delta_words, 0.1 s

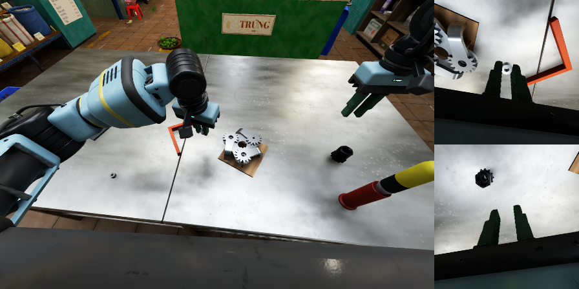R 367 282 307, 0 100 0, -100 0 5, 24. L -47 366 313, 6 98 18, -93 -1 38, 15. Base. Camera 461, 0 82 58, 100 0 0

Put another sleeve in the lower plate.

R right 0 tipaway 0 L right 51 down 4 away 4 tipaway 0 close 6 B500500500
